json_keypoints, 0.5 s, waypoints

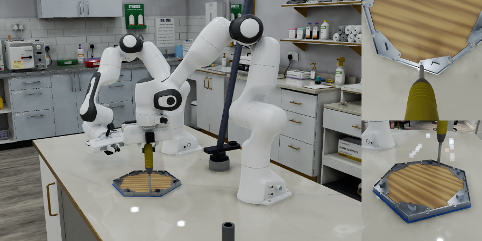R 434 -233 100, -20 94 -26, 98 21 0, 9. L 423 136 199, -2 -4 -100, -98 19 1, 34. Camera 1062 1658 707, -45 -86 -23, -89 46 -2
{"right": {"points": [458.2, -346.6, 131.5, 419.6, -236.4, 100.3, 448.3, -230.2, 100.4]}, "left": {"points": [424.8, 141.0, 318.5, 396.6, 140.8, 198.8, 449.2, 130.6, 198.5]}}

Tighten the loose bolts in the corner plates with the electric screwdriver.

{"right": {"points": [458.3, -346.5, 131.5, 419.5, -236.3, 100.3, 448.5, -230.1, 100.4]}, "left": {"points": [424.1, 141.3, 316.6, 399.4, 140.4, 196.8, 445.6, 131.4, 196.6]}}
